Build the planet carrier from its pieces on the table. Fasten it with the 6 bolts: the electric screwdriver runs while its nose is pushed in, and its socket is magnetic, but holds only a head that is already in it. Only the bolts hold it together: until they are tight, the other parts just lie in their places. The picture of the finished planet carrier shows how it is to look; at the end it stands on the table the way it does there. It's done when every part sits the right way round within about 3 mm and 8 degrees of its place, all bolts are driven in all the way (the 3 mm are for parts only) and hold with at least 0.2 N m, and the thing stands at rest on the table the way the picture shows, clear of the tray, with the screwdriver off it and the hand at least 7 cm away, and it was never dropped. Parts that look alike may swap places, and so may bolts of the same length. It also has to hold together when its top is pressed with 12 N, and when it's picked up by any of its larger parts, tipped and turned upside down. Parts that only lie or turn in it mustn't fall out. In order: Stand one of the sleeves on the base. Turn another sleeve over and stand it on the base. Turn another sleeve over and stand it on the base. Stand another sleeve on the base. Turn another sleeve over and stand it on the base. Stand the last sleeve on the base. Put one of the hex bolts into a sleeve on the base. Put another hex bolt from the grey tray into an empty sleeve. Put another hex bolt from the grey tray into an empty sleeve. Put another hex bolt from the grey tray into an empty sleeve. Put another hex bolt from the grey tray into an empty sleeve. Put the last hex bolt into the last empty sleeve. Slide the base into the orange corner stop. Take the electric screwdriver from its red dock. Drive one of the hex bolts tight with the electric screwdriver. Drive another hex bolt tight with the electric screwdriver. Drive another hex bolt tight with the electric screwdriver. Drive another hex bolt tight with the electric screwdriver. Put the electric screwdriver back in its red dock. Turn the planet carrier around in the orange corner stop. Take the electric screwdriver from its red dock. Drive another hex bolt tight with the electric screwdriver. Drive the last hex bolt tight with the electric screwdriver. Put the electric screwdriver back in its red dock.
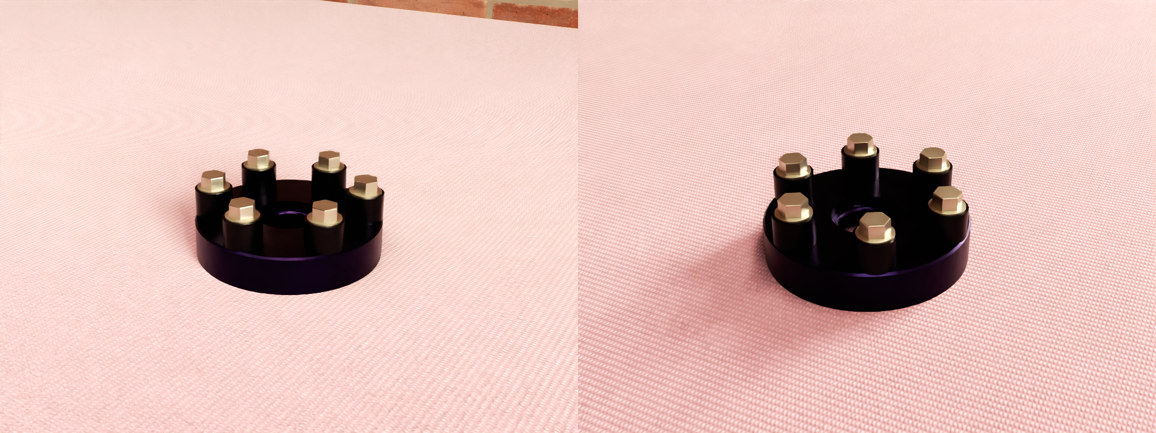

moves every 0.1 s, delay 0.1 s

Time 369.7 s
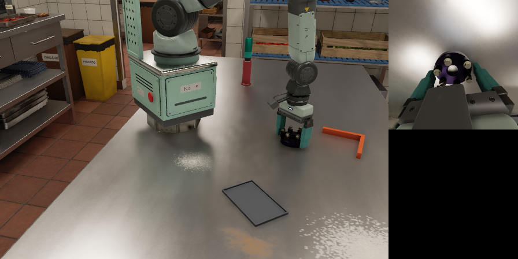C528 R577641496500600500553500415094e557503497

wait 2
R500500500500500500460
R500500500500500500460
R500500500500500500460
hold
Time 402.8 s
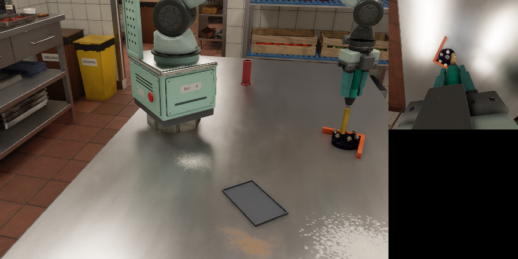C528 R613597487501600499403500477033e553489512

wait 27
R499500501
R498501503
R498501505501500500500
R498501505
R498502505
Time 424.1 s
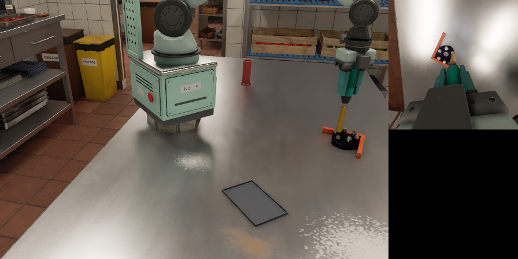C528 R611597490500600500403500477033e554489519

R504500497
R505501496
R505501496
R505501497
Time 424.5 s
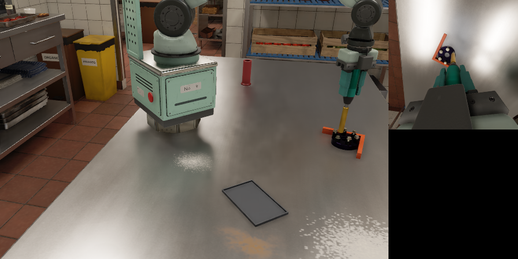C528 R613597489500600500403500477033e555490518

R504500497
R505500496
R505500496
R504501497
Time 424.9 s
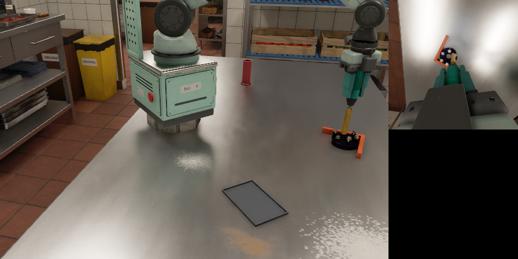C528 R615598487500600500403500477033e556492517

R504500497
R505500496
R505500496
R505501497
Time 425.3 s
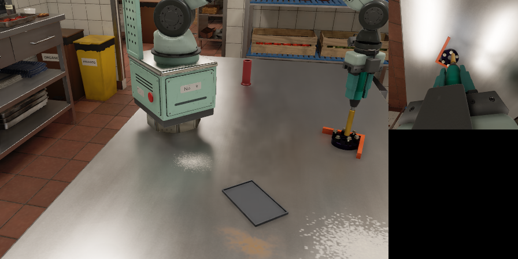C528 R617598486500600500403500477033e557494516

R504501498
R502502499
R501501499
R501501500
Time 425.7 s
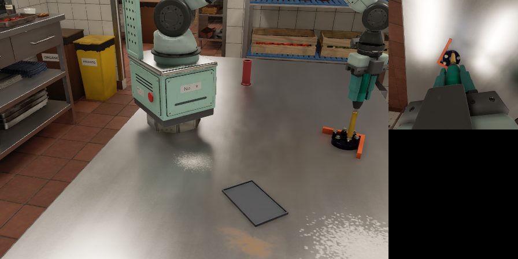C528 R618600485500600500403500477033e558496515

R501502500
R500502501
R500499500
hold
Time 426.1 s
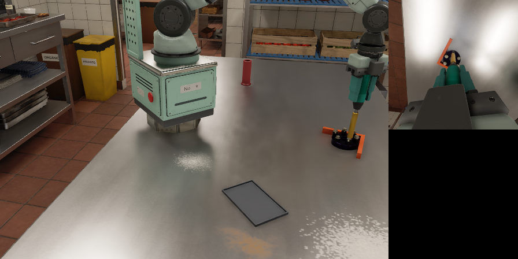C528 R619600485500600500403500477033e558496515

hold
hold
hold
hold
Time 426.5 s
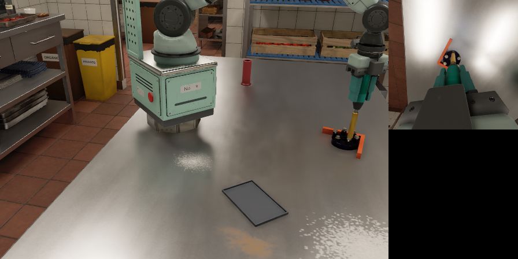C528 R619600485500600500403500477033e558496515

hold
R499501500
R499503500
R499504500
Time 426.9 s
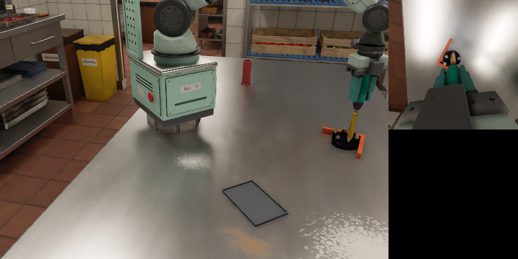C528 R619600485500600500403500477033e558496515

R500506499
R499505499
R498504499
R499504499
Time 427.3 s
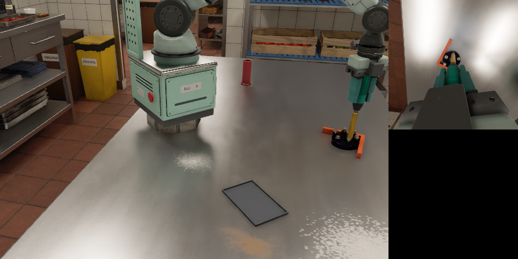C528 R619601485500600500403500477033e559496515

R501503499
R502503501
R502503502
R500503503
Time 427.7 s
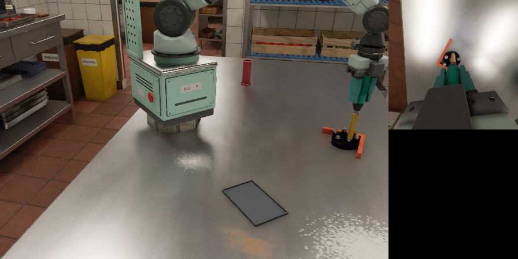C528 R619601484499600500403499477033e559497515

R499503503
R498503502
R497503501
R499502500
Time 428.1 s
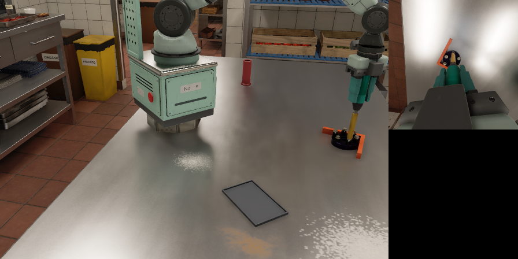C528 R619601485500600500403500477033e559496516

R500500499
hold
hold
R500500500
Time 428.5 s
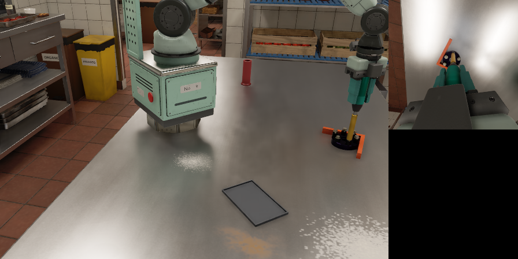C528 R618601485500600500403500477033e559496515

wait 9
R500502500
R500504500
R500505500
R500505500
R500505500
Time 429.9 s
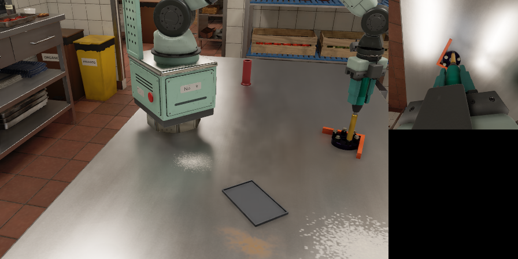C528 R619602485500600500403500477033e559497515

hold
R499505500
R499505500
R500505500
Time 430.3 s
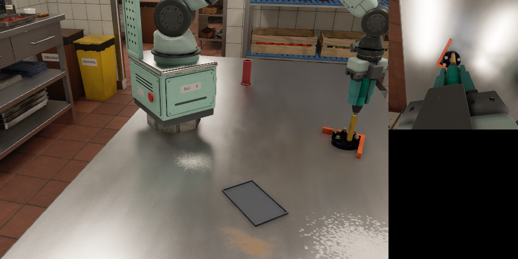C528 R619603485500600500403500477033e559497515

R500505500
hold
R499505500
R499505500
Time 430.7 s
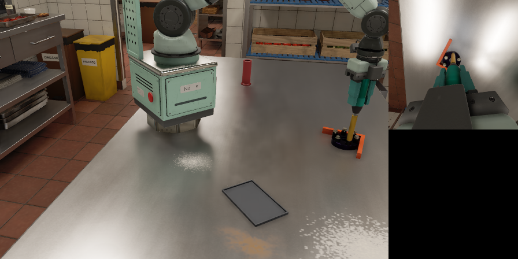C528 R619603485500600500403500477033e559497515

R500505500
R500505500
hold
R499506501
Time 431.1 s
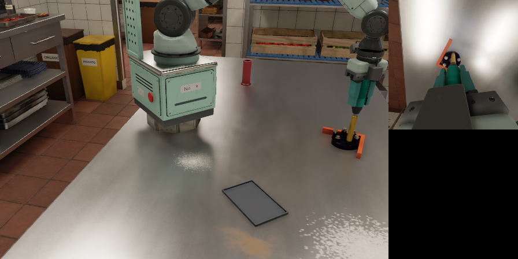C528 R619603485500600500403500477033e560498515

hold
hold
hold
R500505500
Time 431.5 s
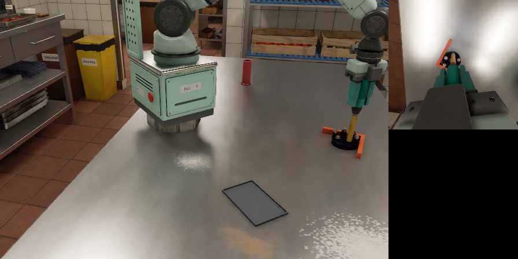C528 R619604485500600500403500477033e560498515

R500505500
R499505500
R499506500
hold
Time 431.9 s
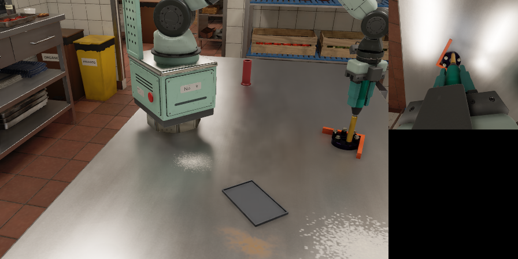C528 R619604485500600500403500476033e560498515

hold
hold
hold
hold
R499505500
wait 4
Re504504507
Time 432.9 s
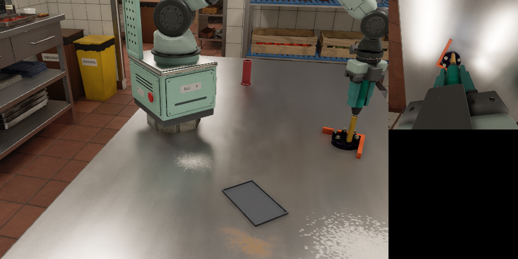C528 R619604485500600500403500477033e560498515

hold
R500496501
R499481500
R499476500
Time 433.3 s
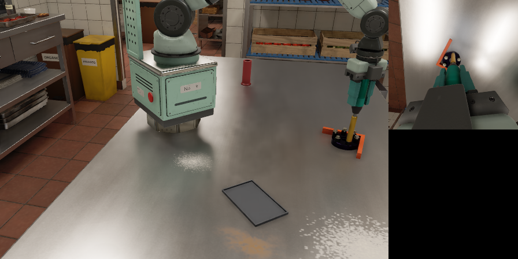C528 R618601485500600500403500477033e559497517

R500482500
hold
hold
hold
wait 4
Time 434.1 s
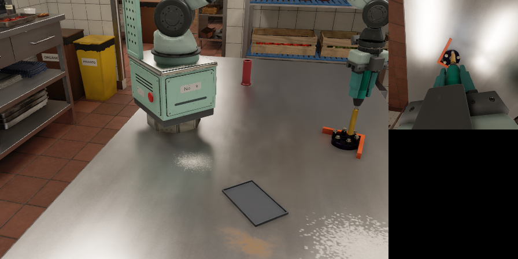C528 R618597485500600500403500477033e558495518

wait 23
R502500501
R505500502
R506501503
R505501503
R505501503
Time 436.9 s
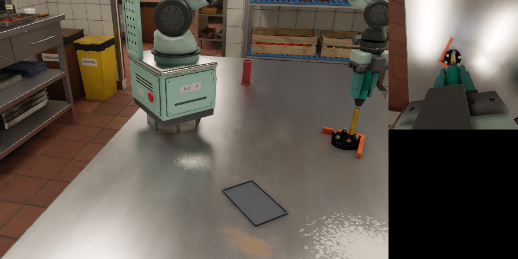C528 R620598486500600500403500477033e559496518

R505500502
R505501502
R505501502
R506501502
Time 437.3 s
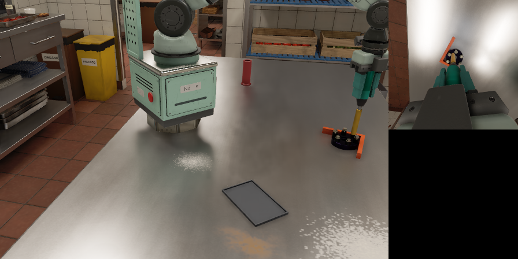C528 R622598487500600500403500477033e560497518

R506500502
R505500502
R505501502
R504501502
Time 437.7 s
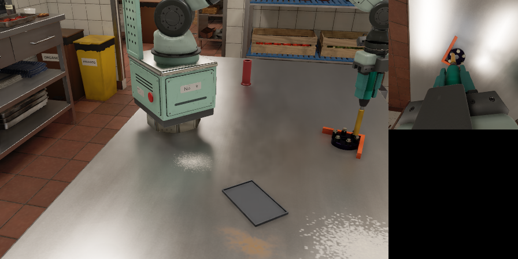C528 R625599488500600500403500477033e561500519

R503502501
R501502500
R500502500
R500501500
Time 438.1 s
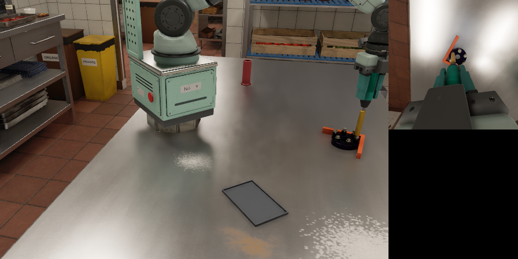C528 R626600488500600500403500477033e562501519

R500502500
R500502500
R500499500
hold
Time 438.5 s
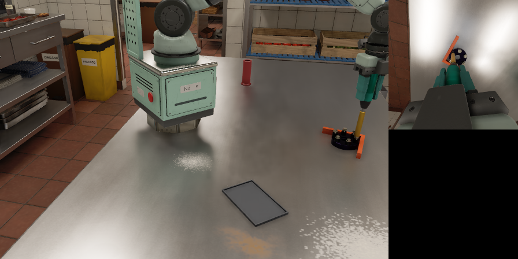C528 R626600488500600500403500477033e562501519

hold
hold
hold
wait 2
R501501500
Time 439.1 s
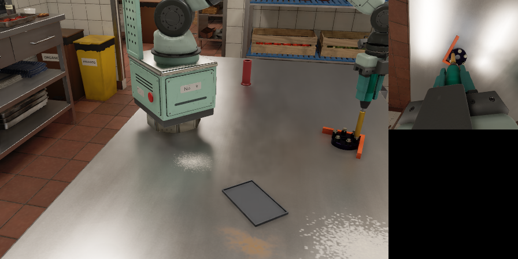C528 R625600488500600500403500477033e562501519

R502502500
R502504500
R502506500
hold
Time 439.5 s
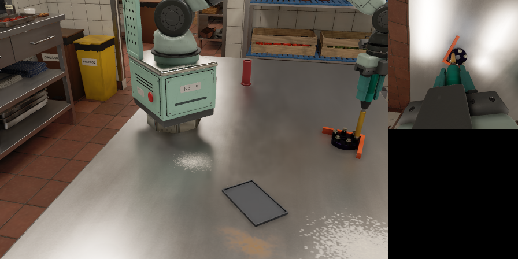C528 R626601488499600500403499477033e563502518

R502504500
hold
R499504500
R499501502
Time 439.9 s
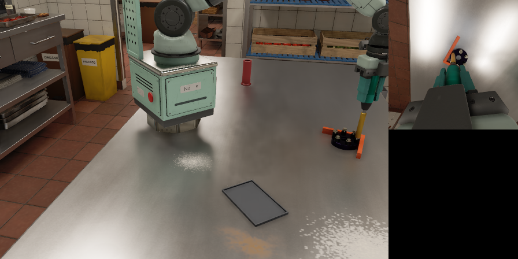C528 R626602488499600500403499477033e563502518

R498501502
R498502500
R498502499
R500502498
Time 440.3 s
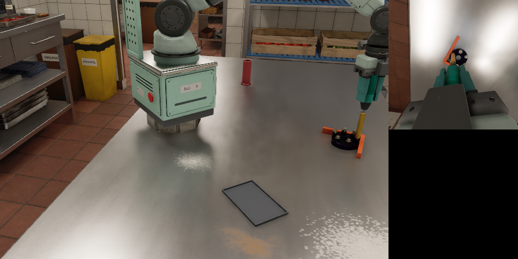C528 R626601488500600500403500477033e562502519

hold
R501502500
R500502501
hold
